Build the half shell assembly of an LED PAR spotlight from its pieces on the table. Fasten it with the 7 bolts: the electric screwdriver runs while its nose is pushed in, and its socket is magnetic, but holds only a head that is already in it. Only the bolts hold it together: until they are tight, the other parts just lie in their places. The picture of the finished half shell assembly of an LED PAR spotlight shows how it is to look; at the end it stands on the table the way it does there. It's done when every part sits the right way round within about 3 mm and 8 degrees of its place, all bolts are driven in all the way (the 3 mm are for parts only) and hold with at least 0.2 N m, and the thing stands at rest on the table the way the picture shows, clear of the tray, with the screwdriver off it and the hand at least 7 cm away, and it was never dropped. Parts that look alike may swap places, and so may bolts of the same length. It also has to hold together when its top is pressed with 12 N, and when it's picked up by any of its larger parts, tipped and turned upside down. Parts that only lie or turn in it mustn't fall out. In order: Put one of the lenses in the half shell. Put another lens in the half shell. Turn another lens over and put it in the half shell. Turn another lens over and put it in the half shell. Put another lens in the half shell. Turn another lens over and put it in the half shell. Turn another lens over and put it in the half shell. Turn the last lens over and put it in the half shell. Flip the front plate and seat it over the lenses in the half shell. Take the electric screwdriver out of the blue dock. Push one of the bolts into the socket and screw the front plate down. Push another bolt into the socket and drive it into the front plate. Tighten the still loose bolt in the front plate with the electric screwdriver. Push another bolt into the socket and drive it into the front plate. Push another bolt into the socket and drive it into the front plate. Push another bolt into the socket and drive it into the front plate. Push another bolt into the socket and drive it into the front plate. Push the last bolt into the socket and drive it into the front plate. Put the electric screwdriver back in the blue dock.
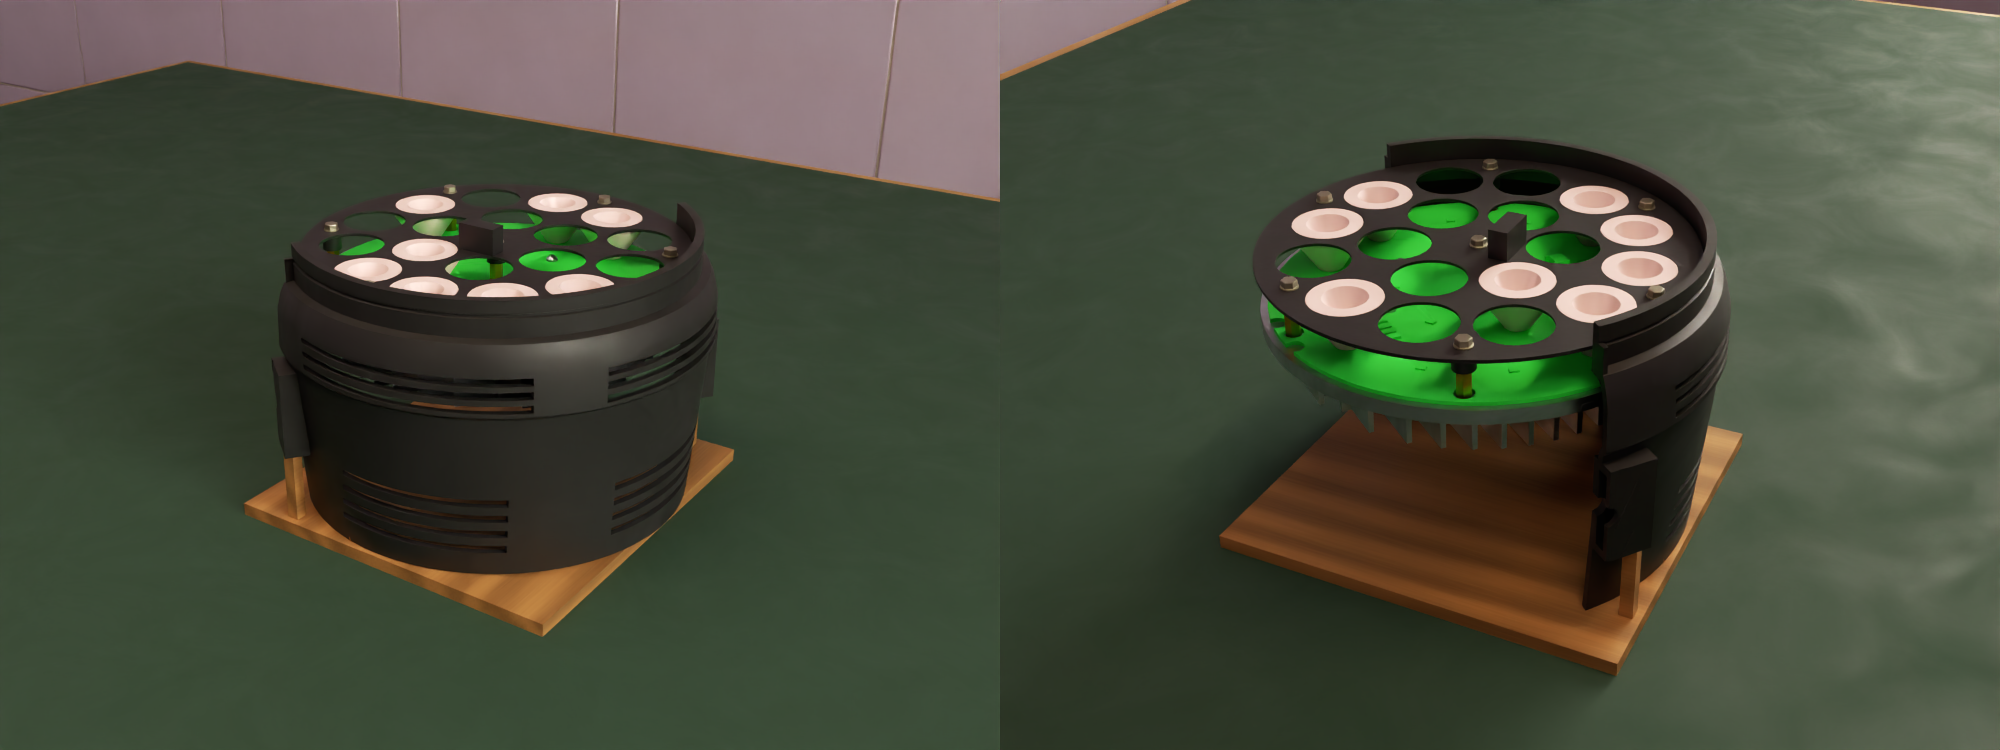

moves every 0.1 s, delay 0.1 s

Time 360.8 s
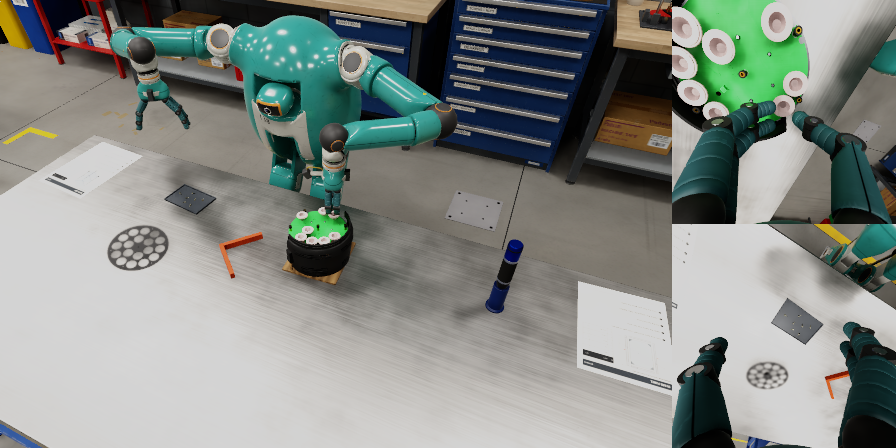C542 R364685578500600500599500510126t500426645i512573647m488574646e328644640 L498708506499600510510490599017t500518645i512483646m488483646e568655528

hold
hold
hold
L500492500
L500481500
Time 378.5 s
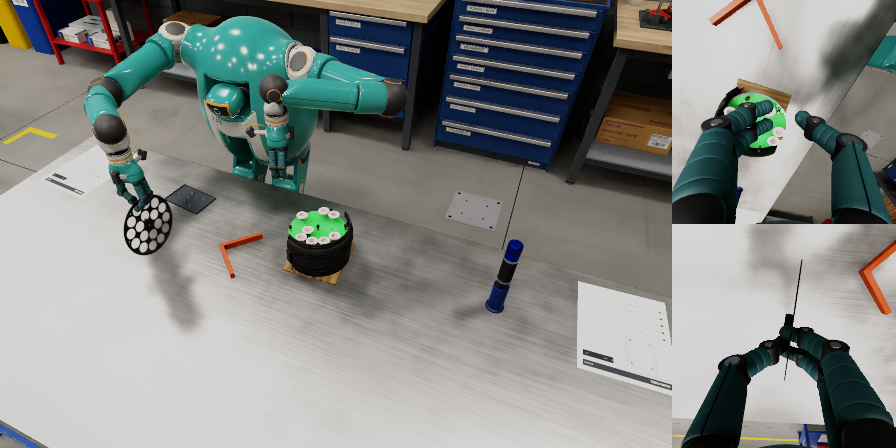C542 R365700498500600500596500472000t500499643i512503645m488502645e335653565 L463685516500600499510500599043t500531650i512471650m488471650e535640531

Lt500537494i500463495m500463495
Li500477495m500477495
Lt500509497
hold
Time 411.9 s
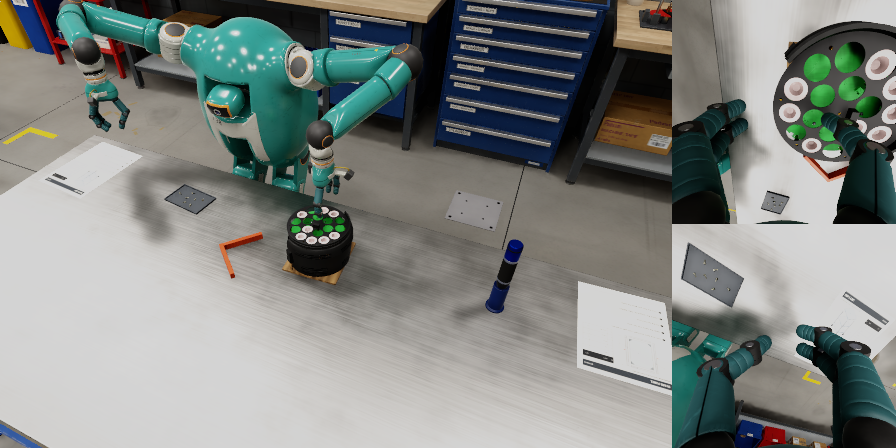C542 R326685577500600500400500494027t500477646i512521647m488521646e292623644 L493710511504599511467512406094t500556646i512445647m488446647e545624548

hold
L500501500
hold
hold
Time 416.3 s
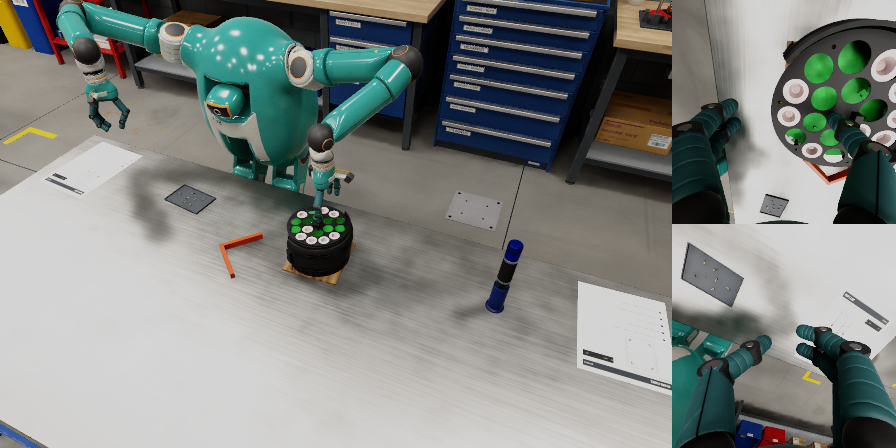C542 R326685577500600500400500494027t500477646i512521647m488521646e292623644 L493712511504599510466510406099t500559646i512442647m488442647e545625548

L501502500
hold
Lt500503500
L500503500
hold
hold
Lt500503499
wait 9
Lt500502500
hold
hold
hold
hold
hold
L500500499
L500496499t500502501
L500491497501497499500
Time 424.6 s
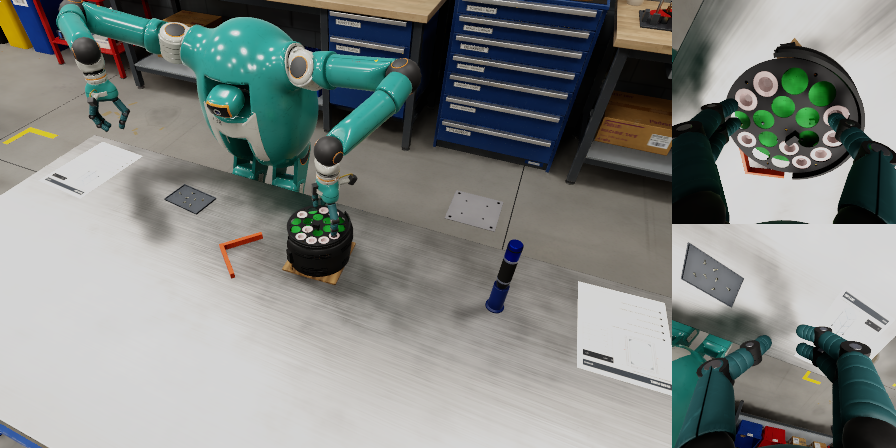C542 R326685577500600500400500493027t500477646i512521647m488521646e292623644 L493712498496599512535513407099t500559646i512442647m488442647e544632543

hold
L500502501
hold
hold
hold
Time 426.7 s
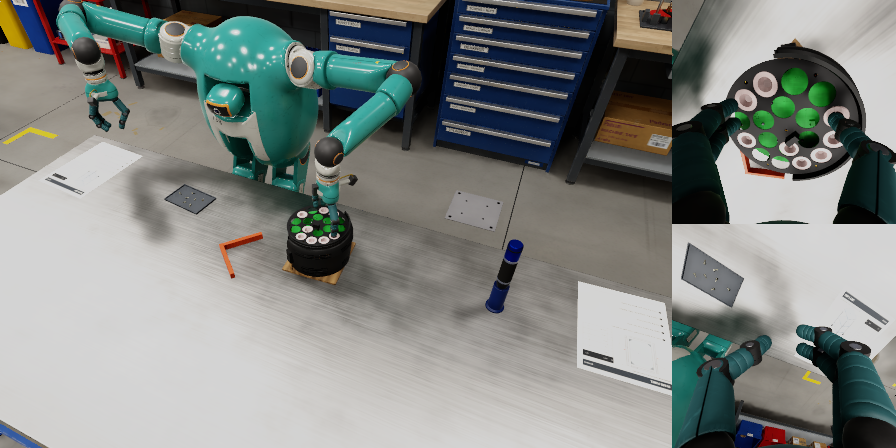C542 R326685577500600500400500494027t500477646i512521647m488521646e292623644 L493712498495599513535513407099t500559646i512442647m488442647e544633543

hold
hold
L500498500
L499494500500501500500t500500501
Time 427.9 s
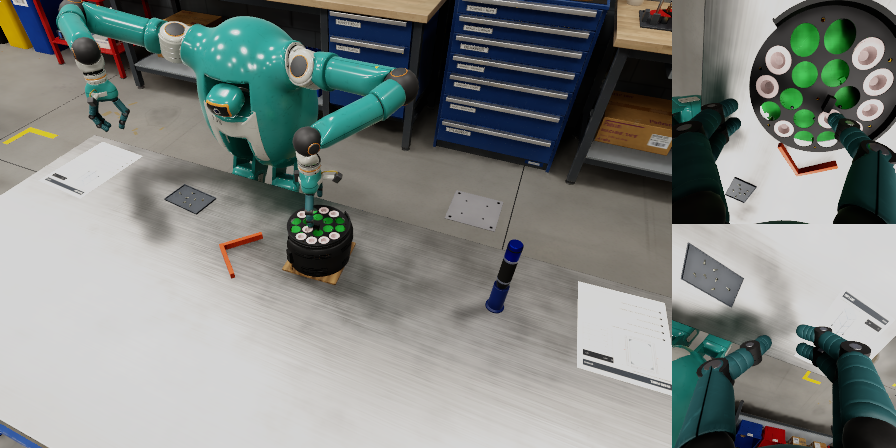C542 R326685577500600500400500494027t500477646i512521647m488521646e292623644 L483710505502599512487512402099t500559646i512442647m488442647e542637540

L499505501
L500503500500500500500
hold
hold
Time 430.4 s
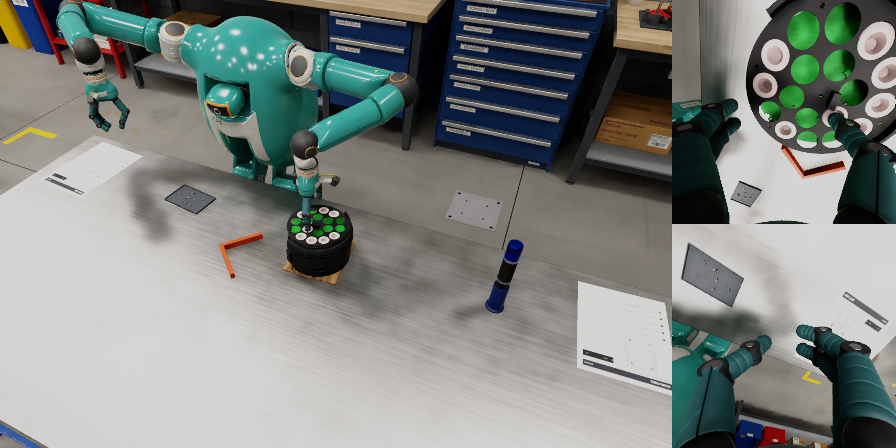C542 R326685577500600500400500494027t500477646i512521647m488521646e292623644 L482712506502599513484513402099t500559646i512442647m488442647e542639539

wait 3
Lt500500499
hold
hold
L500501500
L500502500
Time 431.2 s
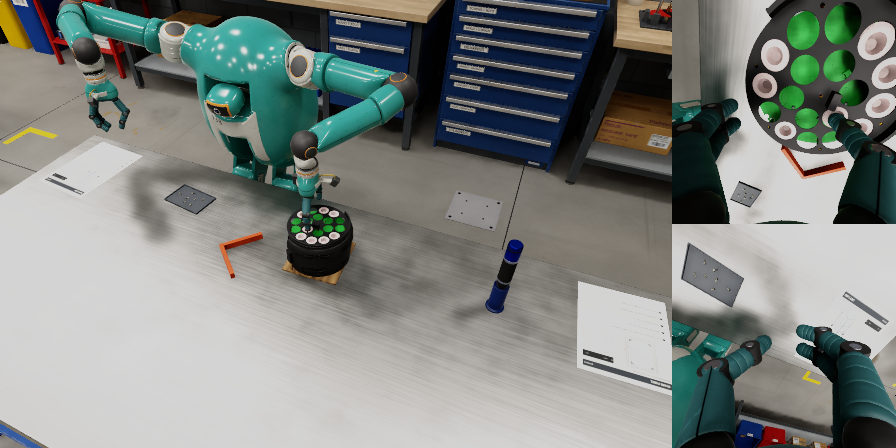C542 R326685577500600500400500494027t500477646i512521647m488521646e292623644 L482712506502599513484513402099t500559645i512442647m488442647e542639539

hold
L500502500t500500501
hold
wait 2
L499502500
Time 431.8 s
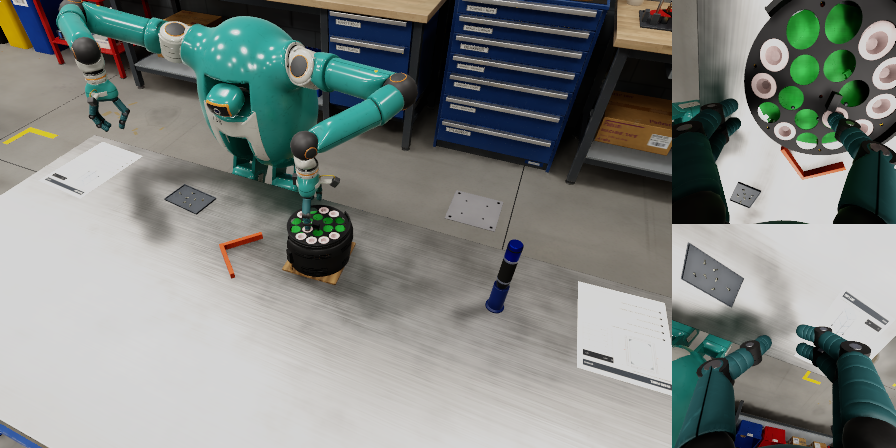C542 R326685577500600500400500494027t500477646i512521647m488521646e292623644 L482712506502599512484512402099t500559646i512442647m488442647e542640539

hold
Lt500501500
L501501501
hold
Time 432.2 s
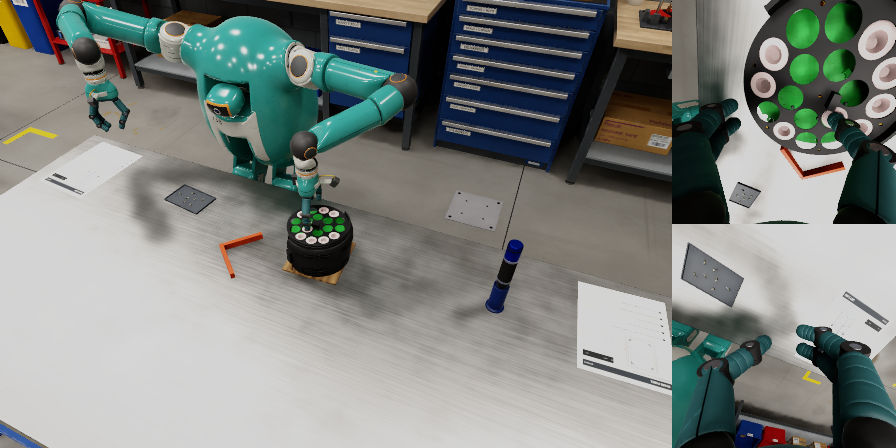C542 R326685577500600500400500494027t500477646i512521647m488521646e292623644 L482712506502599512485512402099t500559646i512442647m488442647e542639539

L501501501
hold
L500502501
L499502501
hold
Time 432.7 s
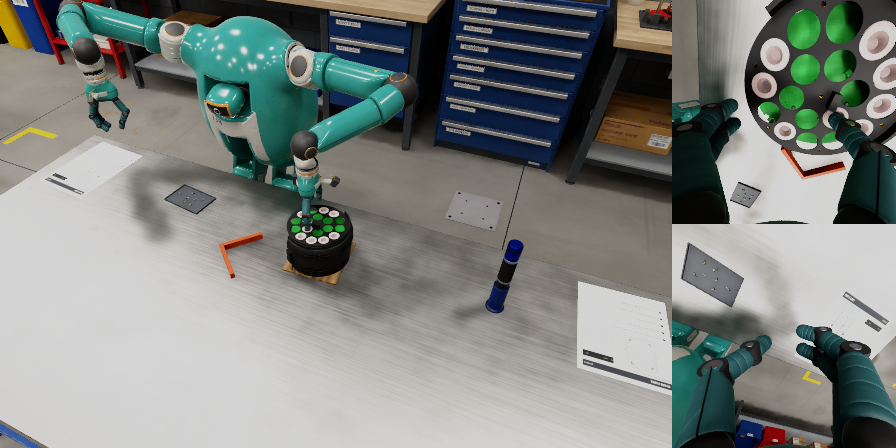C542 R326685577500600500400500493027t500477646i512521647m488521646e292623644 L482713506502599512484512402100t500559646i512442647m488442647e542639539

L499501501
hold
L500502500
L501502500
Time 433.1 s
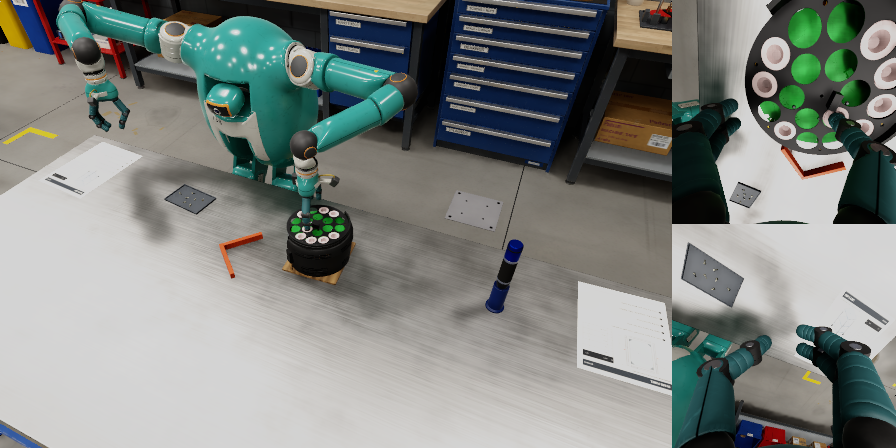C542 R326685577500600500400500494027t500477646i512521647m488521646e292623644 L482712506502599512485512402100t500559646i512442647m488442647e542640539

hold
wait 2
Lt500499500
hold
Le502515500
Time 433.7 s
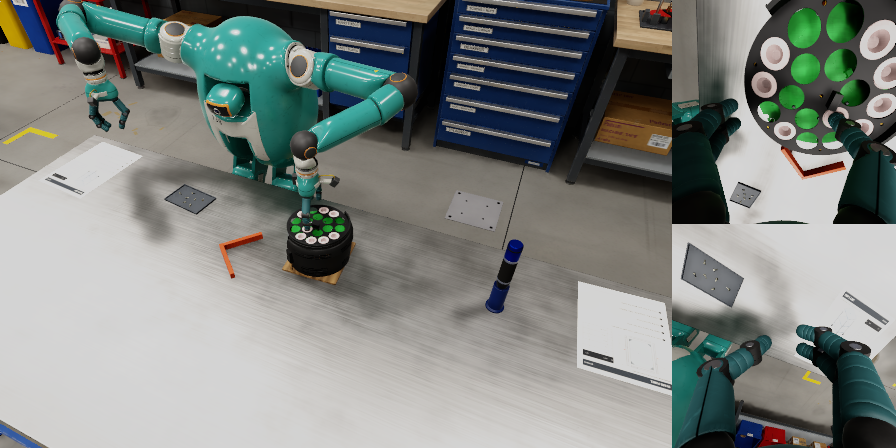C542 R326685577500600500400500494027t500477646i512521647m488521646e292623644 L482713506502599512484512402100t500559645i512442647m488442647e542639539

hold
hold
hold
L500501500
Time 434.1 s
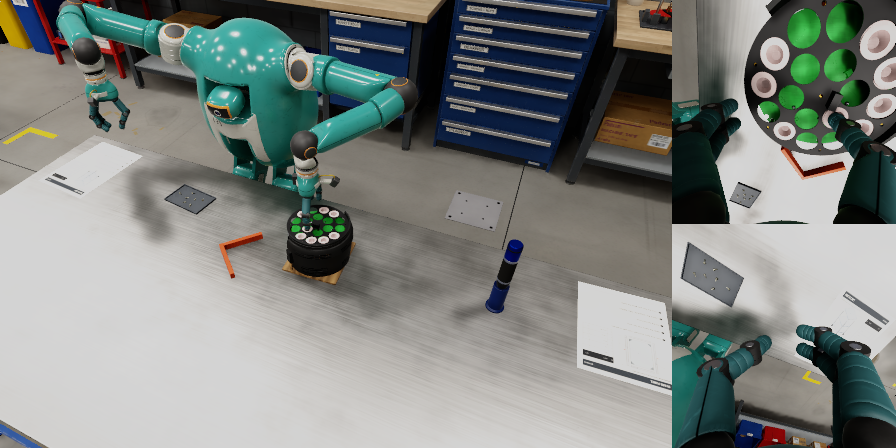C542 R326685577500600500400500493027t500477646i512521647m488521646e292624644 L482713506502599512484512402099t500559645i512442647m488442647e543643539

hold
hold
hold
hold
Lt500501500
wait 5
L500499500
L500496500
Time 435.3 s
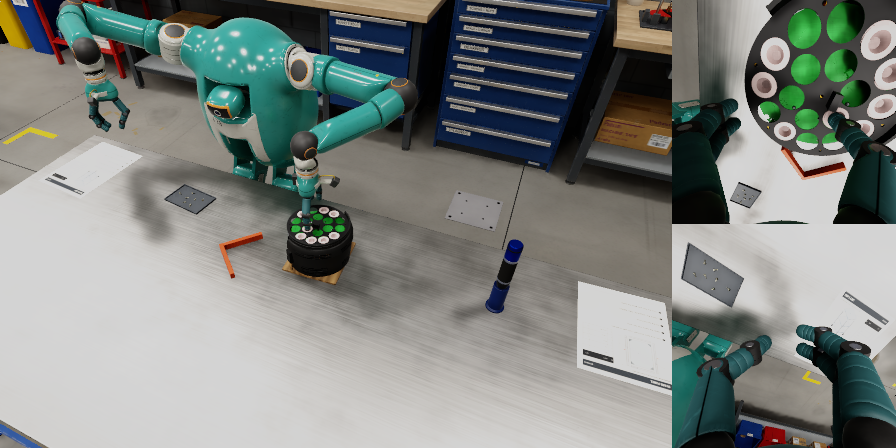C542 R326685577500600500400500494027t500477646i512521647m488521646e292624644 L482713506502599512484512402099t500559645i512442647m488442647e542643539

L500492499
L501487495
L504487489
L507492480
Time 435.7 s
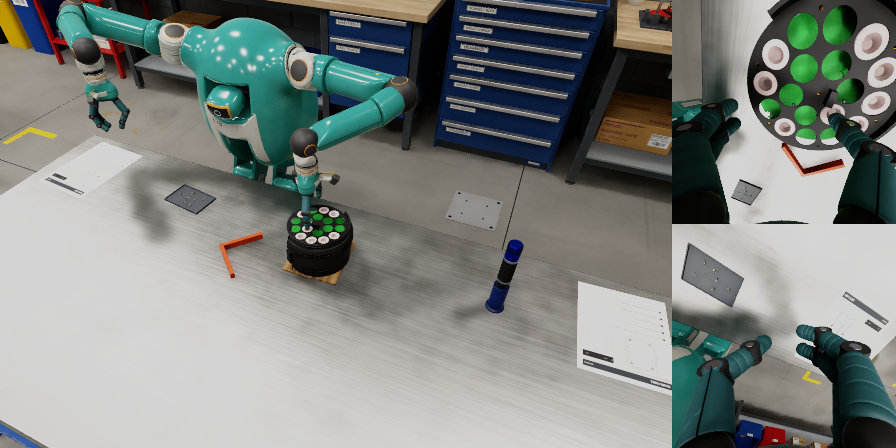C542 R326685577500600500400500493027t500477646i512521647m488521646e292624644 L482709504502599512484513402100t500559645i512442647m488442647e542641539

L508498476
L506504480
L504507487500500500500
L502507494
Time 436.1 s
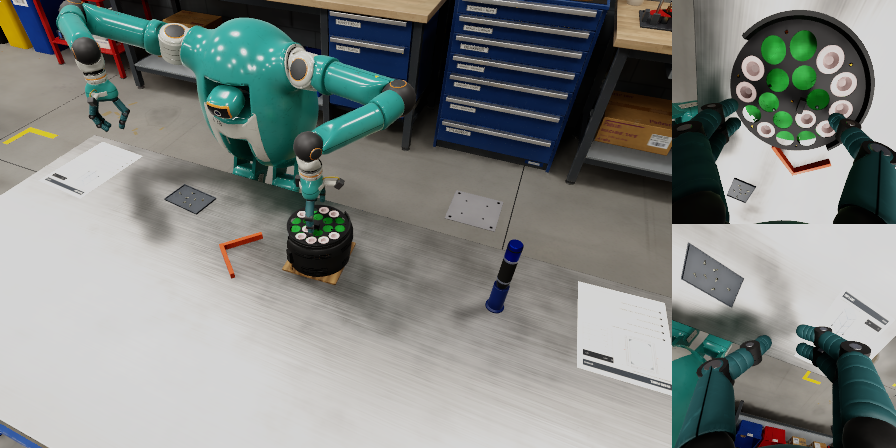C542 R326685577500600500400500494027t500477646i512521647m488521646e292624644 L485708496502599513484513402100t500559645i512442647m488442647e540645537

L501506498
hold
hold
hold
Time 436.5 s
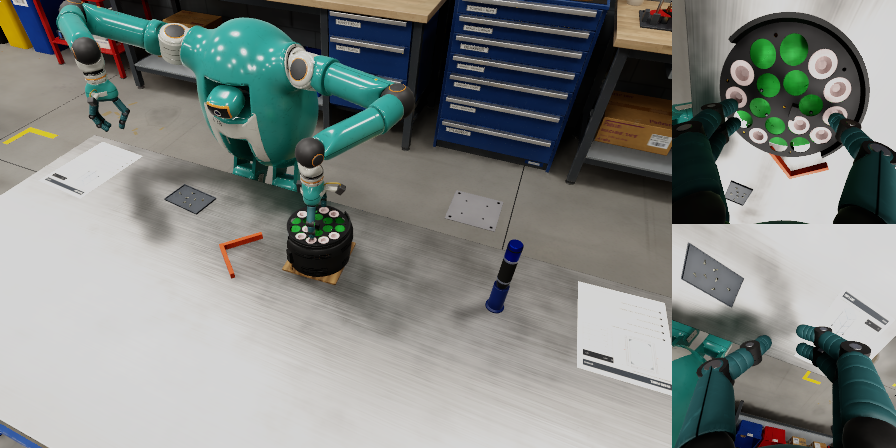C542 R326685577500600500400500494027t500477646i512521647m488521646e292624644 L486710495502599513484513402100t500559645i512442647m488442647e540646536

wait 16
L499501500
L499503499
L499504499
L499504499
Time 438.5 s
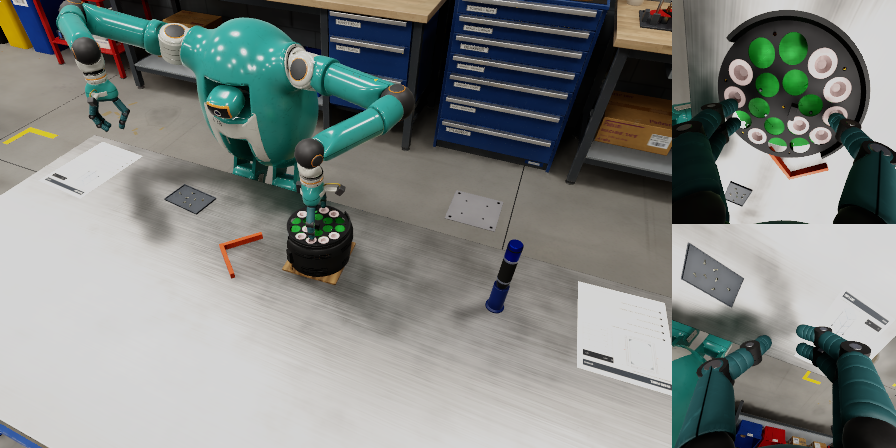C542 R326685577500600500400500494027t500477646i512521647m488521646e292624644 L485711495502599513484513402100t500559645i512442647m488442647e540646536

hold
hold
hold
hold
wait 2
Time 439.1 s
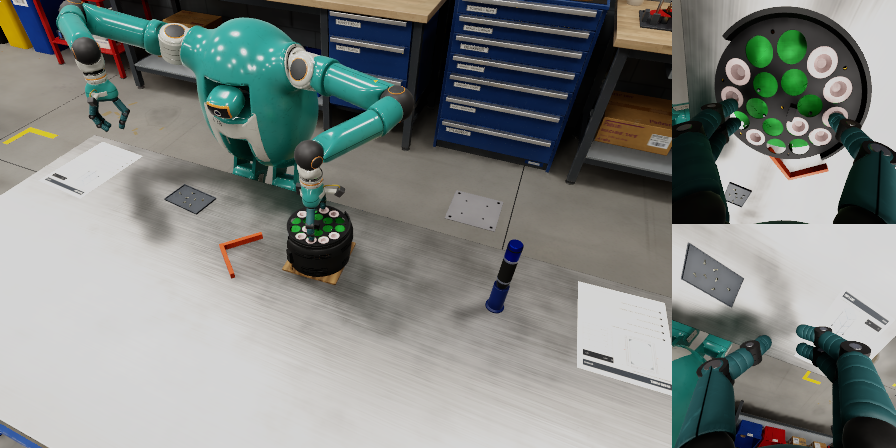C542 R326685577500600500400500494027t500477646i512521647m488521646e292624644 L485712495502599513484513402100t500559645i512442647m488442647e540647536

hold
L500501500
L500502500
hold
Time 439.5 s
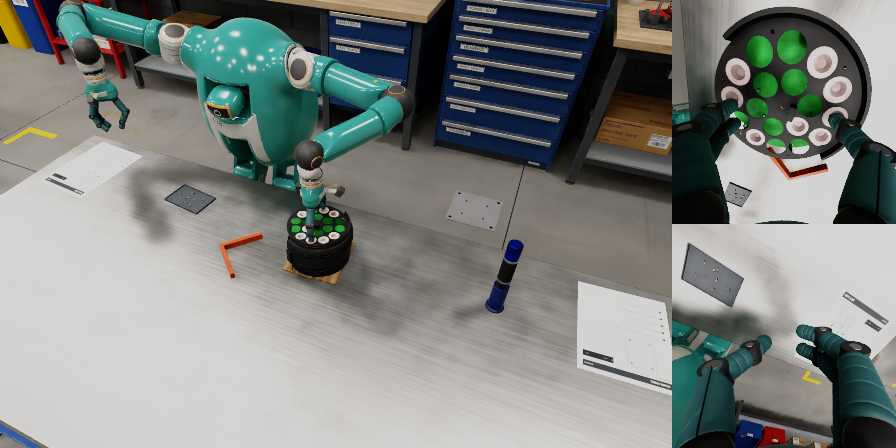C542 R326685577500600500400500494027t500477646i512521647m488521646e292624644 L485712495502599513484513402100t500559645i512442647m488442647e540647536

L500502500
hold
Lt500499500
hold
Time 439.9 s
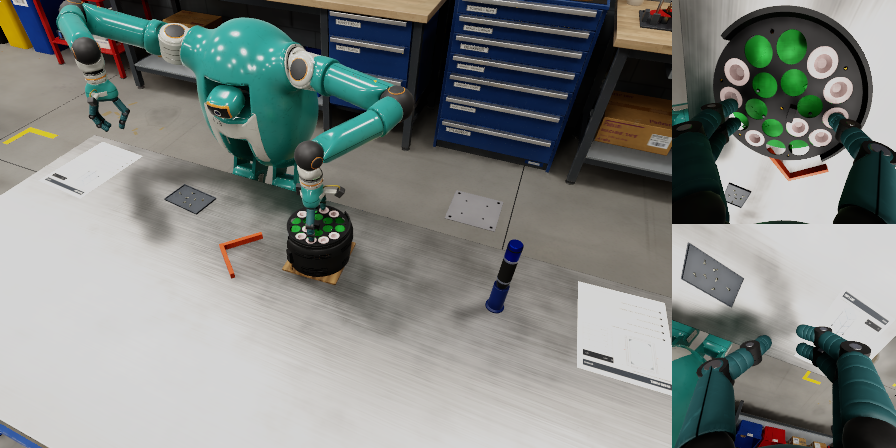C542 R326685577500600500400500494027t500477646i512521647m488521646e292624644 L485712495502599512484513402100t500559645i512442647m488442647e540647536

L499502500
hold
hold
Lt500501501
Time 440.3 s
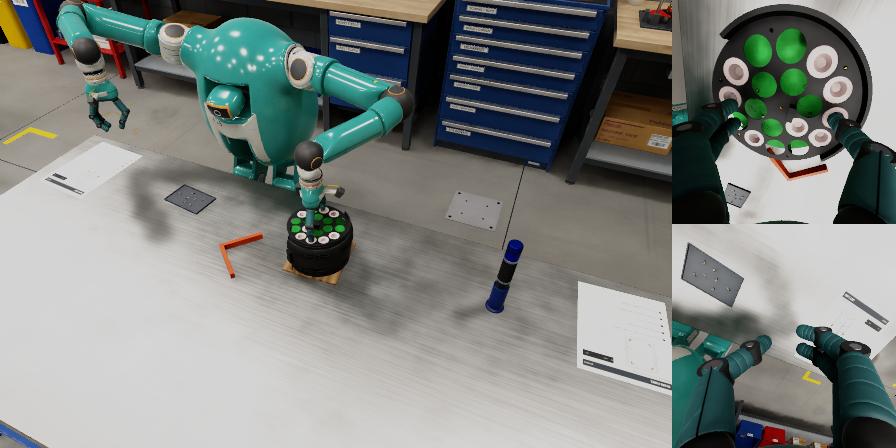C542 R326685577500600500400500494027t500477646i512521647m488521646e292624644 L485712494502599512485512402099t500558645i512442647m488442647e540647536

L501501501
L501501502
Lt500501500
L499502501
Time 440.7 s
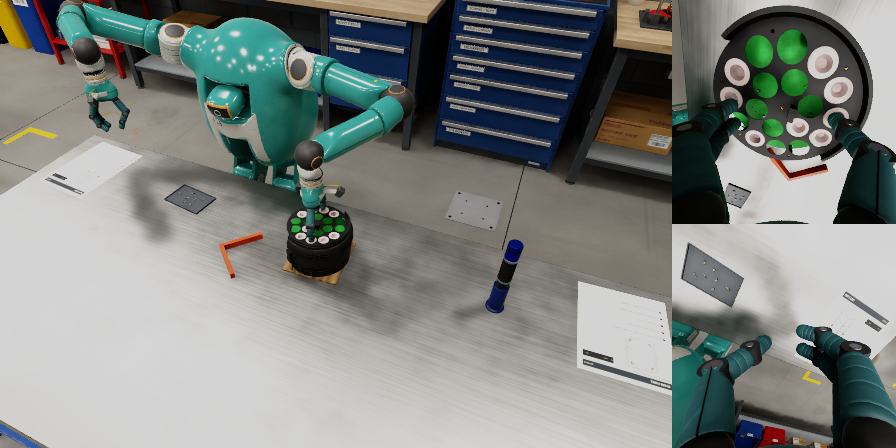C542 R326685577500600500400500494027t500477646i512521647m488521646e292624644 L485712495502599512484512402100t500559646i512442647m488442647e540647536

L498502500
hold
hold
hold
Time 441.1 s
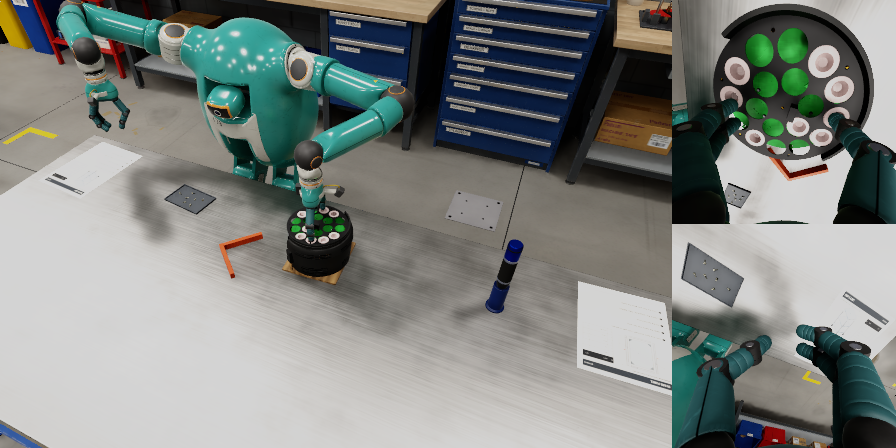C542 R326685577500600500400500493027t500477646i512521647m488521646e292624644 L485712495502599512485512402100t500559646i512442647m488442647e540647536

L500501501
hold
hold
L499502500
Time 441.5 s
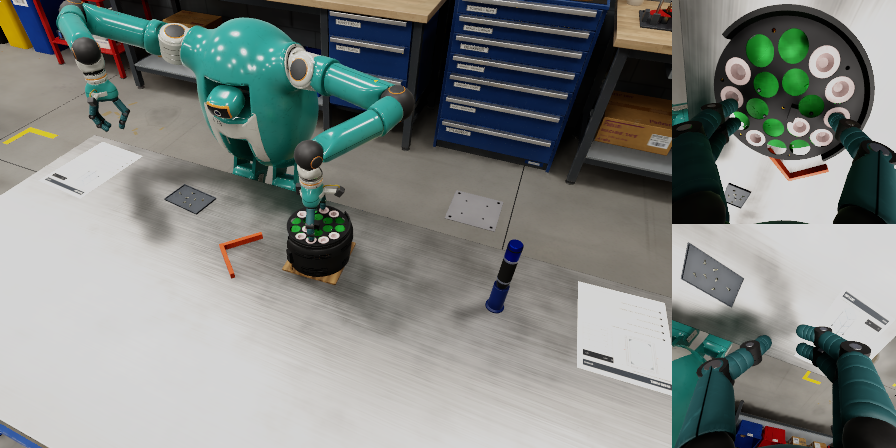C542 R326685577500600500400500494027t500477646i512521647m488521646e292624644 L485712495502599512485512402100t500559646i512442647m488442647e540647536

hold
hold
Lt500500499
hold
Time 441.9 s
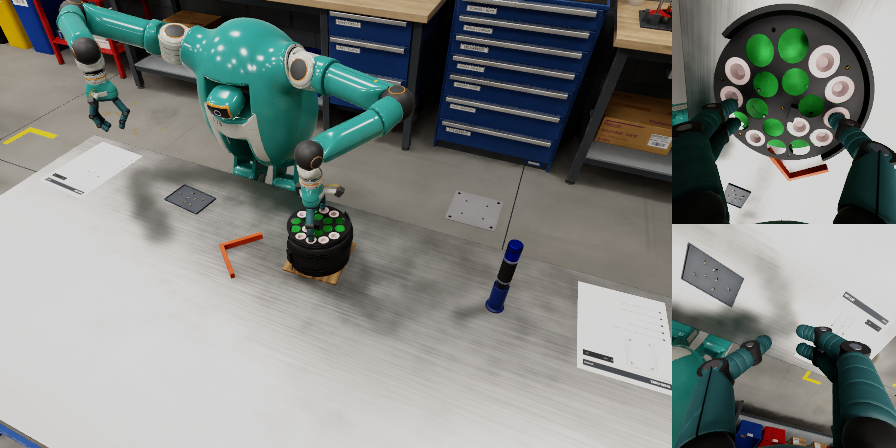C542 R326685577500600500400500494027t500477646i512521647m488521646e292624644 L485712495502599512485512402100t500559646i512442647m488442647e540647536

hold
L500501500
Lt500499501
hold
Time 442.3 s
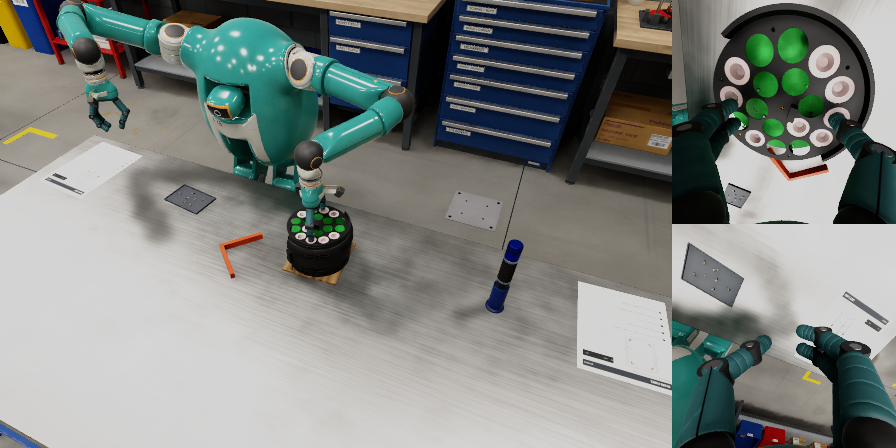C542 R326685577500600500400500494027t500477646i512521647m488521646e292624644 L485713495502599512485512402100t500559645i512442647m488442647e540647536

hold
hold
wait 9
Lt500500501
hold
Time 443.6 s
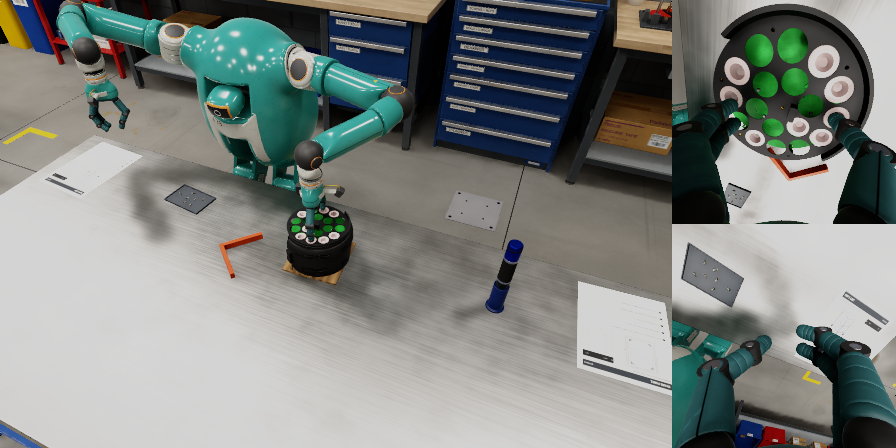C542 R326685577500600500400500494027t500477646i512521647m488521646e292624644 L485712495502599512485512402099t500559645i512442647m488442647e540647536

L500499500
L500496500
L502491500t500500499
L505486500
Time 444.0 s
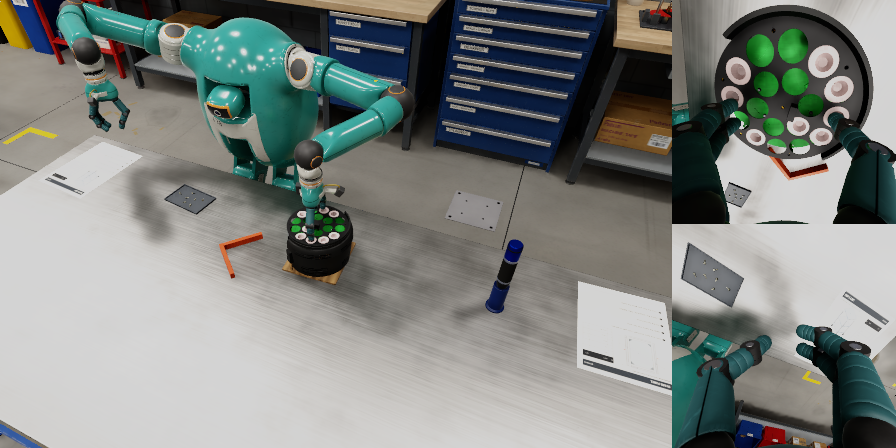C542 R326685577500600500400500494027t500477646i512521647m488521646e292624644 L485711495502599513484513402099t500559646i512442647m488442647e540646536

L511488500
L518494500
L518501500
L514506500
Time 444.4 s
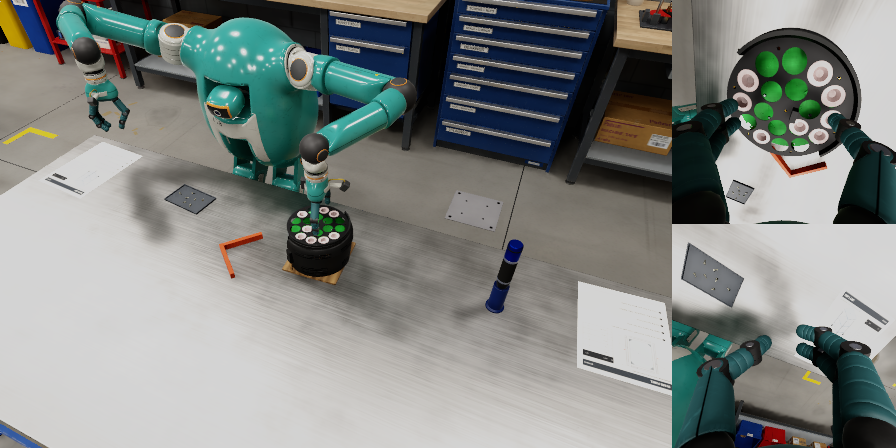C542 R326685577500600500400500493027t500477646i512521647m488521646e292624644 L491707495502599513484513402099t500559645i512442647m488442647e543640540

L507507500
L503506500
hold
hold
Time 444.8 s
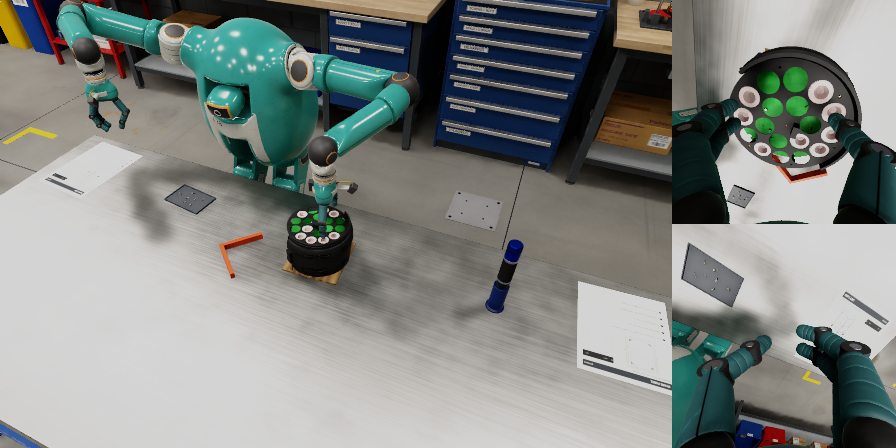C542 R326685577500600500400500494027t500477646i512521647m488521646e292624644 L493710495502599513484513402099t500559645i512442647m488442647e543640541

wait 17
L500501500
L500502499
L500504499
L499505499
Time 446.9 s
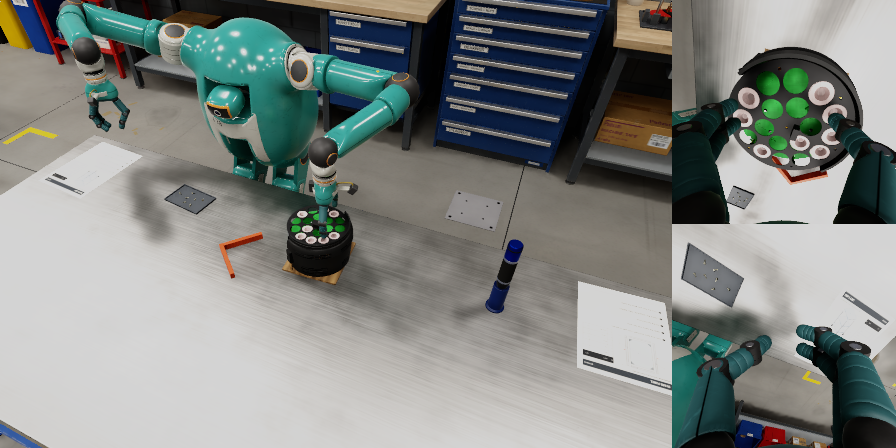C542 R326685577500600500400500494027t500477646i512521647m488521646e292624644 L494710495502599513484513402099t500559645i512442647m488442647e543641540

L499505500
L500503500
hold
hold
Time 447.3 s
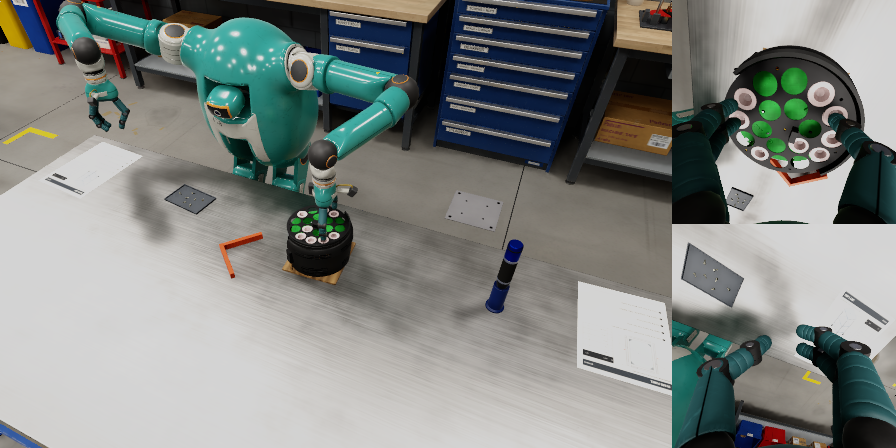C542 R326685577500600500400500494027t500477646i512521647m488521646e292624644 L493712495502599512484513402100t500559645i512442647m488442647e543641540

hold
Lt500500501
hold
hold
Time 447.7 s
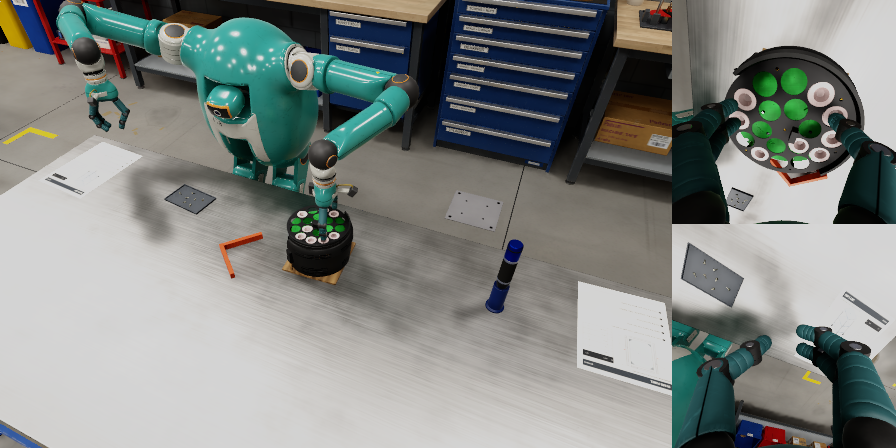C542 R326685577500600500400500494027t500477646i512521647m488521646e292624644 L493712495502599512484512402100t500559646i512442647m488442647e543641540

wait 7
L499502500
hold
Lt500500499
L501501502
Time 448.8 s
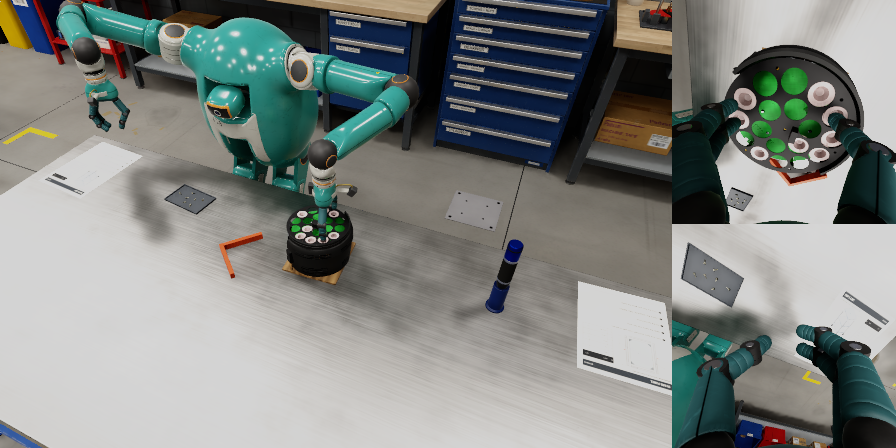C542 R326685577500600500400500493027t500477646i512521647m488521646e292624644 L493712494502599512484512402100t500559646i512442647m488442647e543641540

hold
L501502502
L500502501
L499501500t500499501
